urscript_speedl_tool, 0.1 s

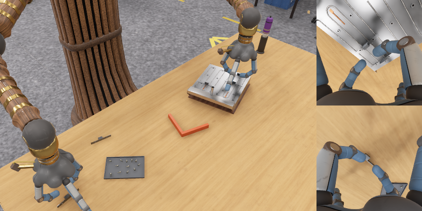R -318 832 484, 0 100 0, 65 0 76, 28, tips 0 -24 163, 142 0 161, 0 24 163, -146 0 158. L 375 768 1052, -1 100 -3, -88 0 48, 29, tips 0 24 163, 146 0 157, 0 -24 163, -146 0 158. Base. Camera 1630, 0 68 74, 100 0 0

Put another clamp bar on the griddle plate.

speedl(in_tool([0.000, 0.000, 0.000, 0.00, 0.00, 0.00]), a=5) # right
rq_move(218) # right
set_thumb([0.000, 0.000, 0.000]) # right
set_index([0.000, 0.000, 0.000]) # right
set_middle([0.000, 0.000, 0.000]) # right
set_ring([0.000, 0.000, 0.000]) # right
speedl(in_tool([-0.167, -0.017, -0.089, -0.03, -0.02, -0.38]), a=5) # left
rq_move(218) # left
set_thumb([0.000, 0.000, 0.000]) # left
set_index([0.000, 0.000, 0.000]) # left
set_middle([0.000, 0.000, 0.000]) # left
set_ring([0.000, 0.000, 0.000]) # left
set_base([0.000, 0.000, 0.00])
